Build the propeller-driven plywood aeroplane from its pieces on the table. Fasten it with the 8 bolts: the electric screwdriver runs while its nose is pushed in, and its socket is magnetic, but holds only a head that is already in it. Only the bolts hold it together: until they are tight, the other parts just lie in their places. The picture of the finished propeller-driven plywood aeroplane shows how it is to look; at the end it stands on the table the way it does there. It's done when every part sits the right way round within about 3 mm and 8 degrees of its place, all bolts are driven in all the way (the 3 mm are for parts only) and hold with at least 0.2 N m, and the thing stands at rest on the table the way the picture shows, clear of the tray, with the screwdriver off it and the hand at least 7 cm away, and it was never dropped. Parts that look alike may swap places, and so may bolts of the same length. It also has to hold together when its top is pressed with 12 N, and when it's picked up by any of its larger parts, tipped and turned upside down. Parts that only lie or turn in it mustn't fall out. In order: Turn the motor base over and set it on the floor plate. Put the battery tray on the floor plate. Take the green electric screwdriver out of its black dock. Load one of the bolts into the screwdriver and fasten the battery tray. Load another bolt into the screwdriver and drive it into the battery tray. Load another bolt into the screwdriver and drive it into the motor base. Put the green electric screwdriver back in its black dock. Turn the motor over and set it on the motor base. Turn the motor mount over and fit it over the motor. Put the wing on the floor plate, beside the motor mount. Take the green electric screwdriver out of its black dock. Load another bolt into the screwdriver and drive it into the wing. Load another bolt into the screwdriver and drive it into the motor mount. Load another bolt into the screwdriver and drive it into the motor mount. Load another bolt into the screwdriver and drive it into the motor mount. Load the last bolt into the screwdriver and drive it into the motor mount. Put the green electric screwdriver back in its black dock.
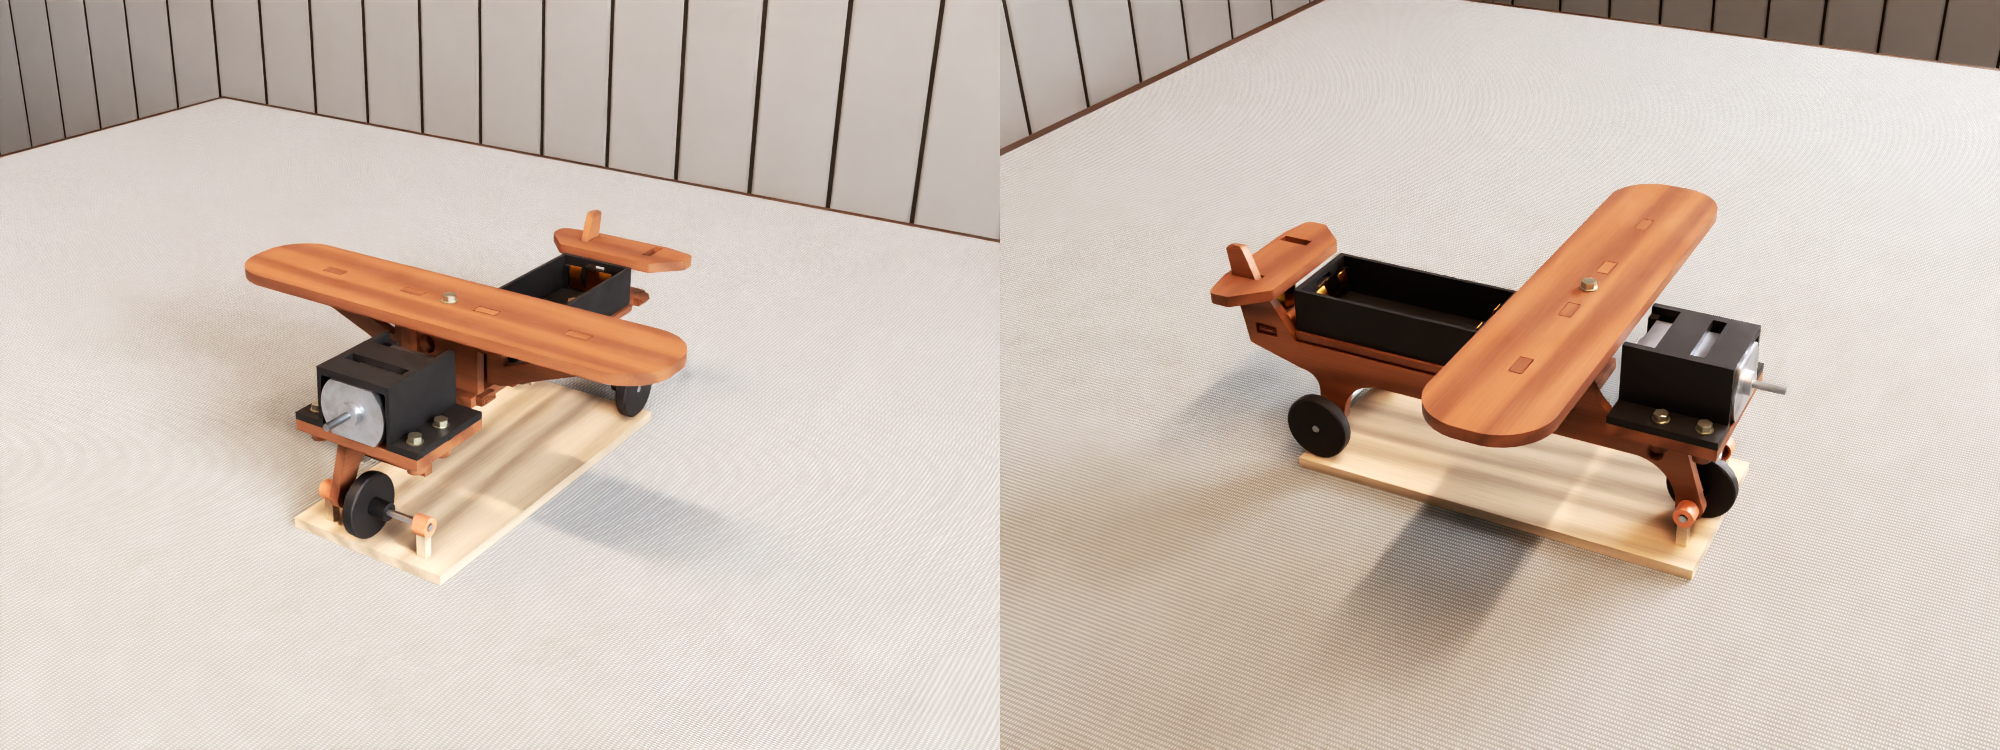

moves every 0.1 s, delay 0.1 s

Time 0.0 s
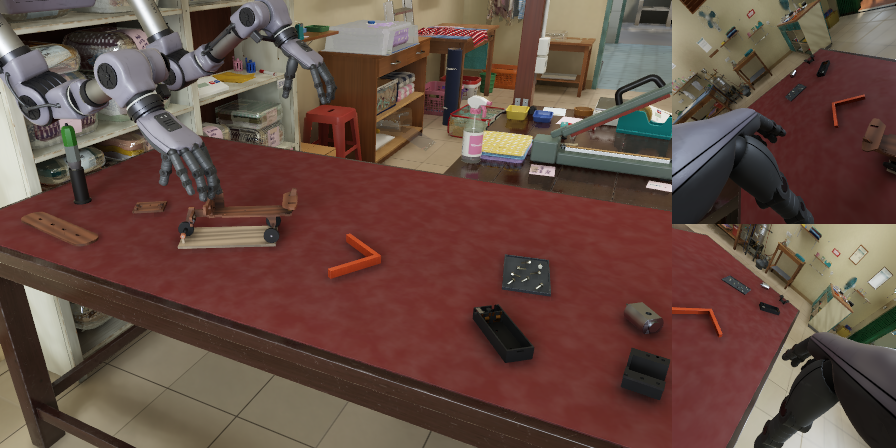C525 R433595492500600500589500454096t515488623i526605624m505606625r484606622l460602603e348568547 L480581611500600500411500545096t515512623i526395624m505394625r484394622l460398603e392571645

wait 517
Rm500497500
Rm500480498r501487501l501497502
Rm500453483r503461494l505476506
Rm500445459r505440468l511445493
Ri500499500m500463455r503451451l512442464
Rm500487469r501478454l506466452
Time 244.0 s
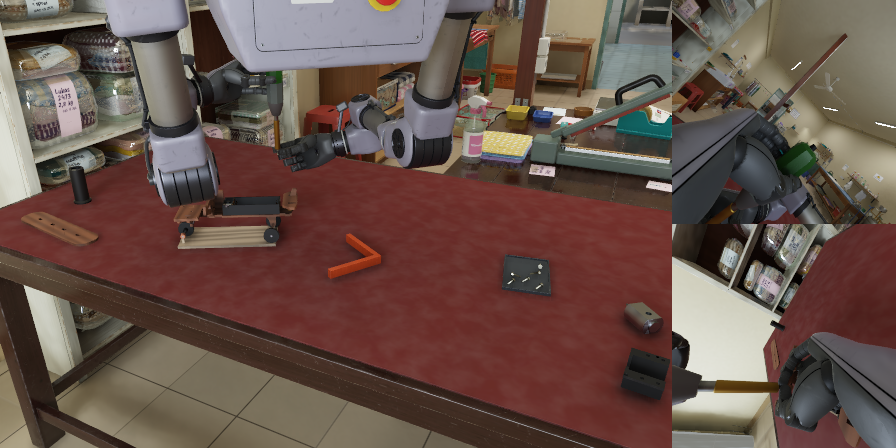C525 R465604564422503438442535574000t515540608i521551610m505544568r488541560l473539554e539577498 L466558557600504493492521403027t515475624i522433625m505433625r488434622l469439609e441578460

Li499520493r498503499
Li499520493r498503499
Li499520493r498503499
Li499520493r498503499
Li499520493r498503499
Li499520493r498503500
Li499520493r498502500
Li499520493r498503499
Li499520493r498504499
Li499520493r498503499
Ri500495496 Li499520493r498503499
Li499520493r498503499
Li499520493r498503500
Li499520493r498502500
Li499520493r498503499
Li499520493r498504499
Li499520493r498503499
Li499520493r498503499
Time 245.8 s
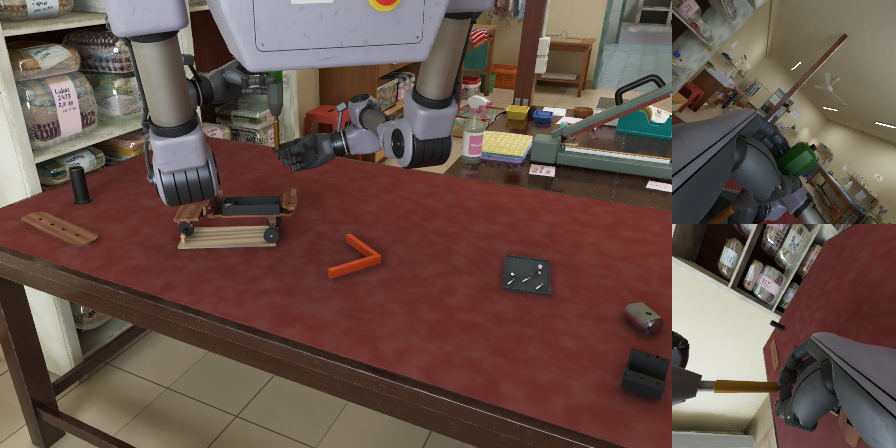C525 R465604564422503438443535574000t515540608i521551610m505544568r488541560l473539554e539577498 L466558557600504493492521403027t515475624i522433625m505433625r487434622l469439609e441578461

Li499520493r498503499
Li499520493r498503500
Li499520493r498502500
Li499520493r498503499
Li499520493r498504499
Li499520493r498503499
Li499520493r498503499
Li499520493r498503499
Li499520493r498503500
Li499520493r498502500
Li499520493r498503499
Li499520493r498504499
Li499520493r498503499
Li499520493r498503499
Li499520493r498503499
Li499520493r498503500
Li499520493r498502500
Li499520493r498503499
Li499520493r498504499
Li499520493r498503499
Lt505467488i499520493r498503499
Li499520493r498503499
Li499520493r498503500
Li499520493r498502500
Li499520493r498503499
Rt501501500i500498499 Li499520493r498504499
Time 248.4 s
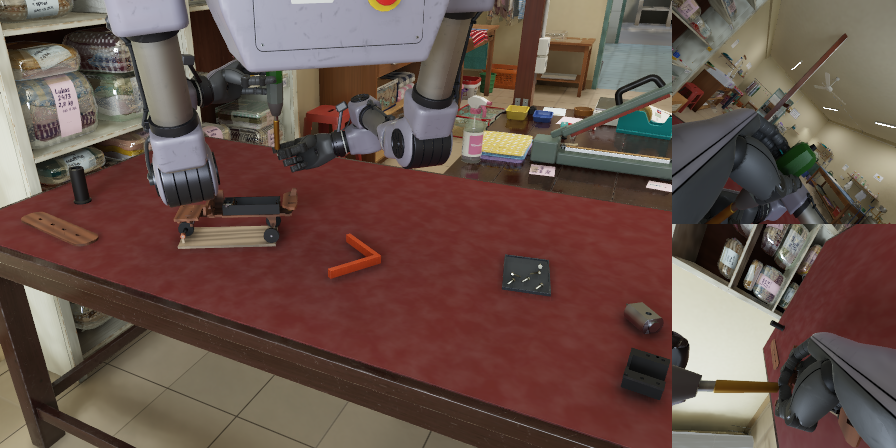C525 R465604564422503438443535574000t515540608i521551610m505544568r488541560l473539554e538577498 L466558557600504493492521403027t515475624i522433625m505433625r487433622l469439609e441578461

Rt500499500i500501500 Li499520493r498503499
Li499520493r498503499
Rt500499500i500501500 Li499520493r498503499
Rt500499500i500501500 Li499520493r498503500
Rt500498500i500502500 Li499520493r498502500
Rt500494500i501507500m500500502r500500502l500500501 Li499520493r498503499
Rt501493500i501508500m500500504r500499504l500499503 Li499520493r498504499
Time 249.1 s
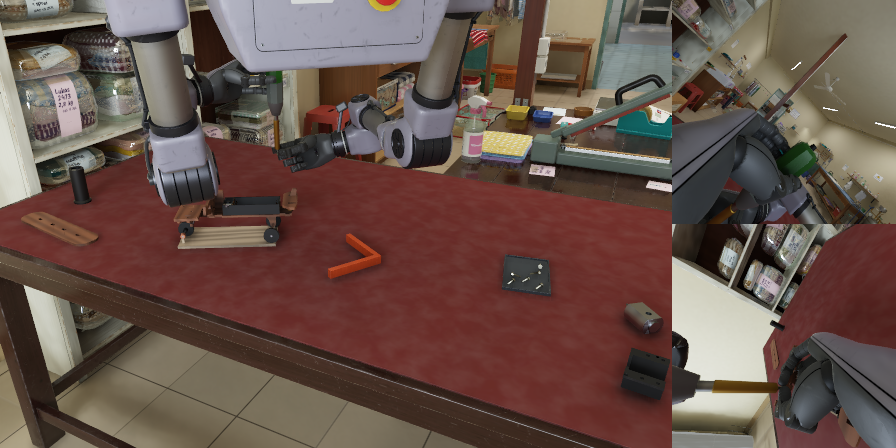C525 R465604564422503438443536574000t515537608i521553610m505544568r488541560l473539554e539577498 L466558557600504493492521403027t516475624i522433625m505433625r487433622l469439609e441578461

Rt501495500m500500505r500499504l500499504 Li499520493r498503499
Rt500499500m500500504r500500503 Li499520493r498503499
Rt500501500r500500502l500500502 Li499520493r498503500
Li499520493r498502500
R504504504m500500501r500500501 L499497500i499520493r498503499
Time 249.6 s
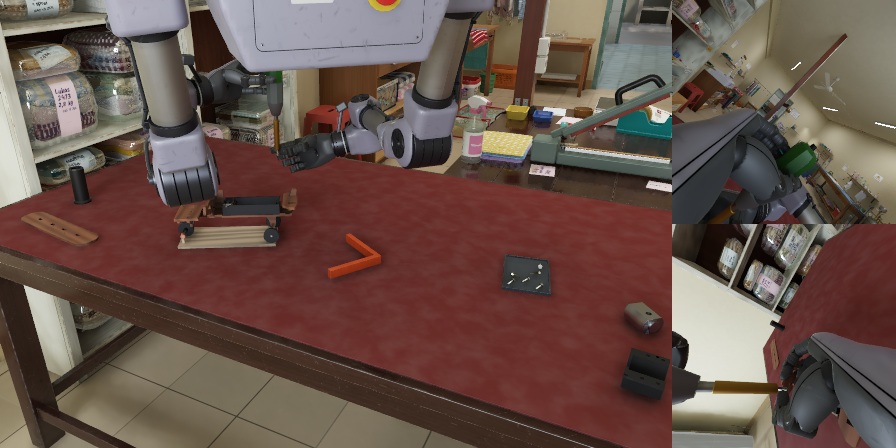C525 R465604564422503438443536574005t515532608i522561610m505544573r489540565l473538559e538577498 L466558557600504493492521403027t516475624i522433625m505433625r488434622l469439609e441578461

R509509508 L499495499i499520493r498504499
R517511515 L495499501499499500500i499520493r498503499
R523510521t500499500i500501500 L490507503498498499500i499520493r498503499
R521508520503497500500t500496500i500504500 L481518507496497499500i499520493r498503499
R513506515508494500500t500492501i501507500 L474527510495496499500t504468488i499520493r498503499
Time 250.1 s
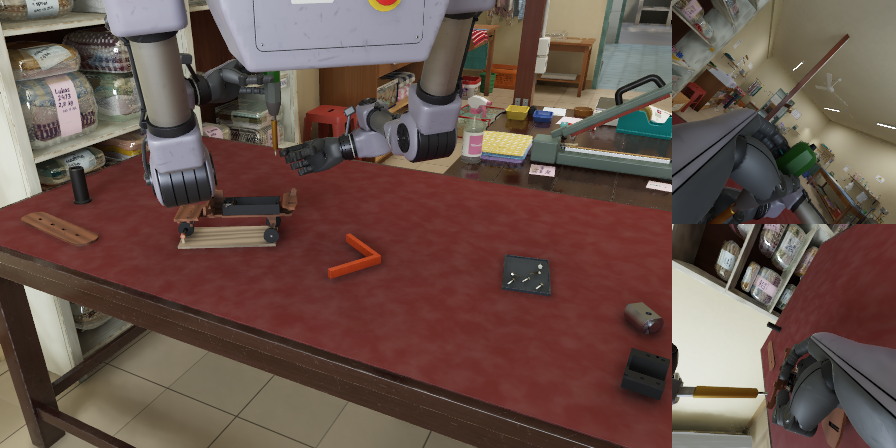C525 R472608570422503437442535574006t516532608i522561610m505544574r489540566l473538559e543573508 L463559558600503495494519402027t516475624i522433625m505433625r488434621l469439609e437578460

R502505508514489500500t500490501i501510500 L468533511494495499500i499520493r498502500
R496505504520484500500t500489500i501511500 L467536510493495498500i499520493r498502500
R494504503524480500500t500489501i501511501 L469535510493495498500i499520493r498503499
R494503503526478499500t500489506i501510506 L470534510494495499500i499520493r498504499
R493502503526478499500t500489510i501510510 L478531507496497500500i499520493r498503499
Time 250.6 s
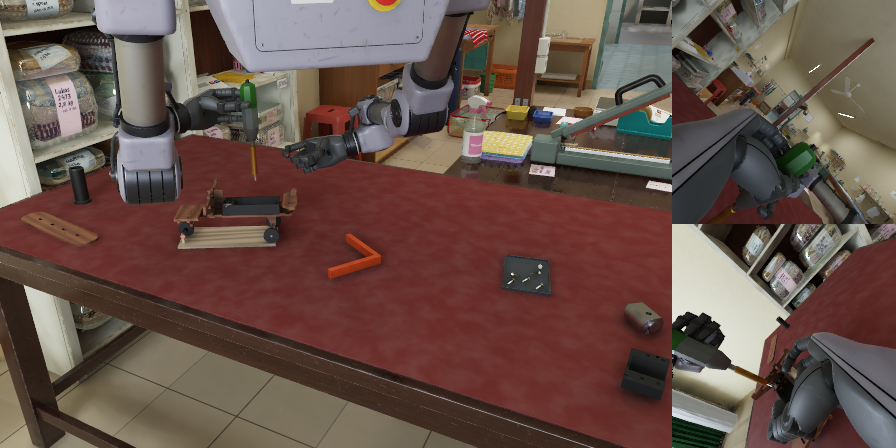C525 R473612573440524424424513564030t515516610i524577611m505544574r489540566l473538559e536563524 L447576563600500503503508400027t515475624i522433625m505433625r487434622l469439609e424577460

R493502502527478499500t500489513i501510513 L488529504498498500500i499520493r498503499
R494500502527478499500t500490509i501509509 L497524501499499500500i499520493r498503499
R495498502527477499500t500490504i501509504 L500522500i499520493r498503499
R494497500526477500500t500490501i501509501 L501513499i499520493r498503500
R493497500526478500500t500490500i501510500 Li499520493r498502500
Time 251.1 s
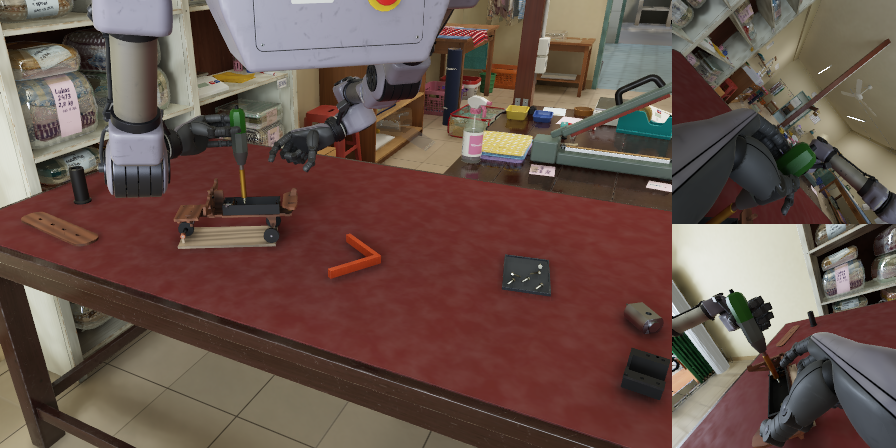C525 R471613574470561426405491531056t515499624i525594625m505544574r489540566l473538559e525552534 L443590564600500505505505400027t515475624i522433625m505433625r487433621l469439609e422576462

R493498499526478500500t500491499i501509499 Li499520493r498503499
R493498498526478499500 Li499520493r498504499
R494499498526478499500 Li499520493r498503499
R494501498526478500500 Li499520493r498503499
R495508497526478500500 Li499520493r498503499
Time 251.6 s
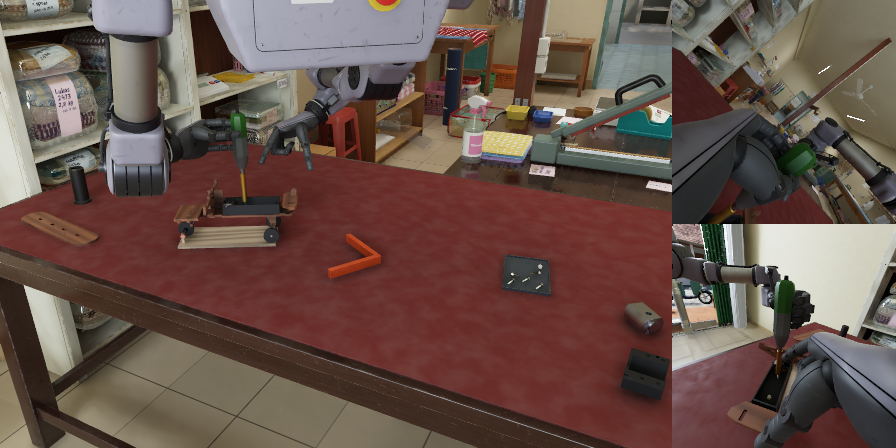C525 R469613574492587451401486491071t515488623i526605625m505544574r489540566l473538559e518554529 L443590564600500505505505400027t515475624i522433625m505433625r487433622l469439609e422576462

R496514497526478500500 Li499520493r498503500
R496521497525479500500 Li499520493r498503500
R497525498523481499500 Li499520493r498503499
R498527499516486499500 Li499520493r498504499
R498528500510492500500 Li499520493r498504499
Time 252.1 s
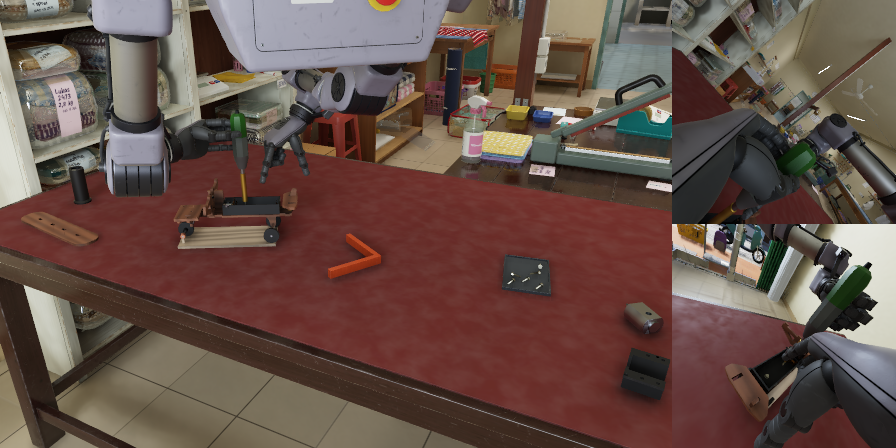C525 R467623575503600496414501450072t515488623i526605624m505544574r489540566l473538559e510559518 L443590564600500505505505400027t515475624i522433625m505433625r487433622l469439609e422576462

R499527501 Li499520493r498503499
R499524501502499500500 Li499520493r498503499
R500519501 Li499520493r498503499
R500515500 Li499520493r498503499
R500508500 Li499520493r498503500
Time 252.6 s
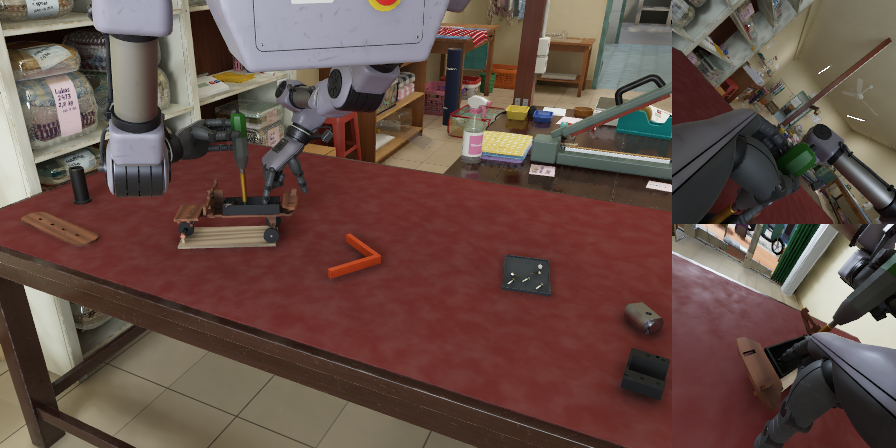C525 R467635575503600502416504446072t515488623i526606624m505544574r489540566l473538559e510556522 L443590564600500505505505400027t515475624i522433625m505433625r487433621l469439609e422576462

R501505499i500498501 Li499520493r498503500
Ri500497501 L500500500i499520493r498503499
Ri499496502 Li499520493r498504499
Ri499495502 Li499520493r498504499
Ri499494502 Li499520493m500509497r498503499
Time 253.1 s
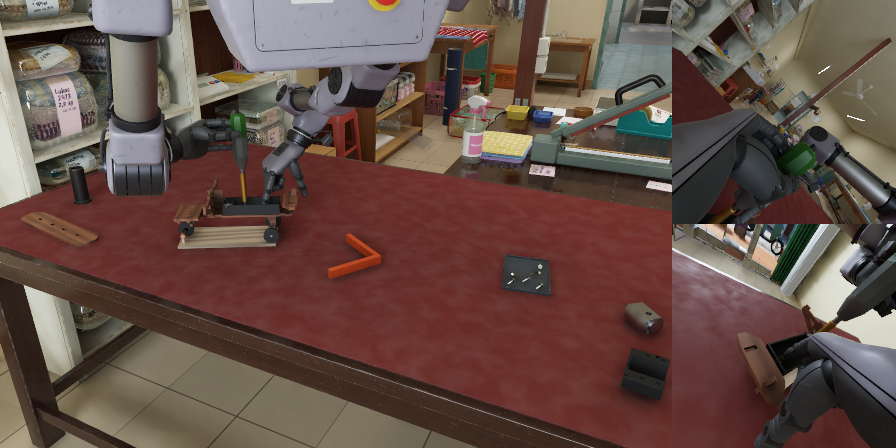C525 R467636575502600502416502446073t515488623i526607624m505544574r489540566l473538559e510555523 L443591565600500505505505400027t515475624i522433625m505433625r487434622l469439609e422576462

Li499520493r498503499
Ri499494502 Li499520493r498503499
Li499520493r498503499
Li499520493r498503499
Ri499493502 Li499520493r498503499
Li499520493r498503500
Li499520493r498503500
Ri499493502 Li499520493r498503499
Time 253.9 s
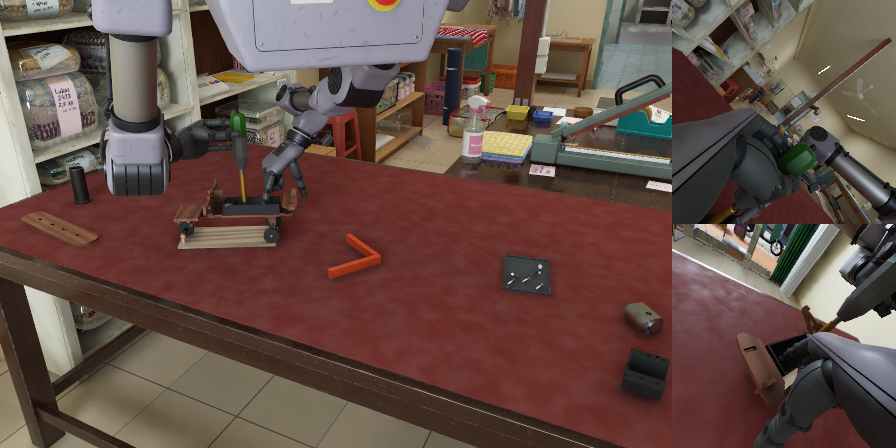C525 R466636575502600502416502446072t515488623i526606624m505544574r489540566l473538559e510555523 L443590564600500505505505400027t515475624i522433625m505433625r487433622l469439609e422576462

Li499520493r498504499
Ri499492502 Li499520493r498504499
Li499520493r498503499
Li499520493r498503499
Ri499491502 Li499520493r498503499
Ri499490503 Li499520493r498503499
Ri499488503 Li499520493r498503499
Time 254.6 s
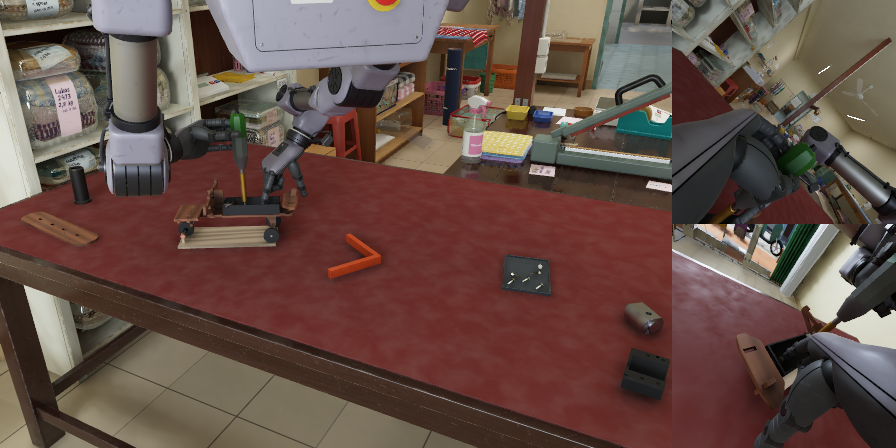C525 R466636575502600501416502446072t515488623i526606624m505544574r489540566l473538559e510555523 L443590564600500505505505400027t515475624i522433625m505433625r487433621l469439609e422576462

Ri499486504 Li499520493r498503500
Ri498485504 Li499520493r498503500
Li499520493r498503499
Li499520493r498504499
Li499520493r498504499
Li499520493r498503499
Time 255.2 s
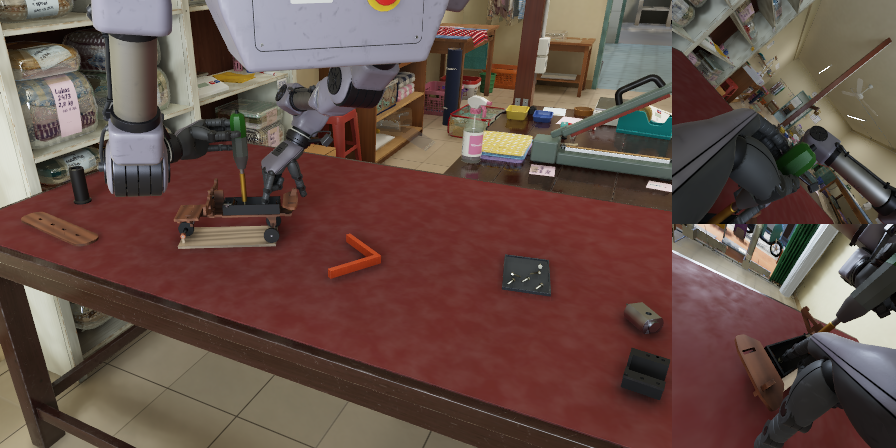C525 R466636575501600501416502446071t515488623i526603625m505544574r489540566l473538559e510555523 L443590564600500505505505400027t515475624i522433625m505433625r487433622l469439609e422576462

Li499520493r498503499
Li499520493r498503499
Li499520493m500510496r498503499
Li499520493r498503499
Li499520493r498503500
Li499520493r498503500
Li499520493r498503499
Li499520493r498504499
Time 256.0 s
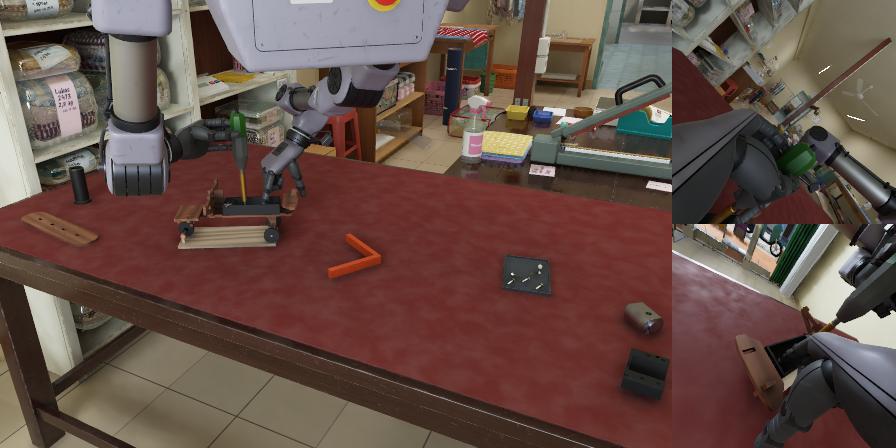C525 R466636575501600501416502446071t515488623i526603625m505544574r489540566l473538559e510555523 L443590564600500505505505400027t515475624i522433625m505433625r487433622l469439609e422576462

Li499520493r498504499
Li499520493r498503499
Li499520493r498503499
Li499520493r498503499
Li499520493r498503500
Li499520493r498503500
